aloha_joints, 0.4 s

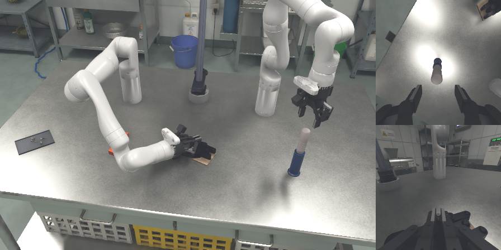R joints -3 84 -43 71 -19 77 127, 385 36 62, -74 63 -24, 65 76 -3, 8. L joints 31 22 65 98 -21 73 91, 445 432 273, 0 0 -100, -80 -60 0, 62. Camera 1390 157 978, -76 -12 -64, -15 99 0
[0.549, 0.383, 1.132, 1.710, -0.359, 1.278, 1.582, 0.73, -0.051, 1.461, -0.754, 1.234, -0.340, 1.346, 2.216, 0.10]

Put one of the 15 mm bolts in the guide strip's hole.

[0.550, 0.383, 1.132, 1.710, -0.359, 1.278, 1.582, 0.73, -0.050, 1.469, -0.752, 1.229, -0.338, 1.346, 2.219, 0.00]
